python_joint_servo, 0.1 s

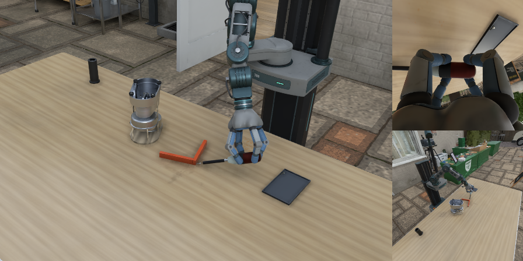R joints 36 -65 44 95 -12 10 -25, 644 231 68, 34 42 -84, 41 74 54, 47, tips 0 -32 156, 31 0 156, 0 34 155, -33 0 156. Torso joints 563. Base. Camera 1651 741 888, -68 -49 -54, -60 80 3
arm.servo_j([0.631, -1.137, 0.769, 1.654, -0.211, 0.176, -0.439])
arm.gripper.move(0.047)
arm.move_thumb(0.000, -0.032, 0.156)
arm.move_index(0.031, 0.000, 0.156)
arm.move_middle(0.000, 0.034, 0.155)
arm.move_ring(-0.033, 0.000, 0.156)
torso.move(0.563)
base.move(0.000, 0.000, 0.000)

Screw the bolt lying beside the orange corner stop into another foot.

arm.servo_j([0.560, -1.014, 0.803, 1.530, -0.296, 0.406, -0.450])
arm.gripper.move(0.032)
arm.move_thumb(-0.001, -0.008, 0.145)
arm.move_index(0.002, -0.012, 0.141)
arm.move_middle(-0.009, 0.007, 0.143)
arm.move_ring(0.006, -0.010, 0.133)
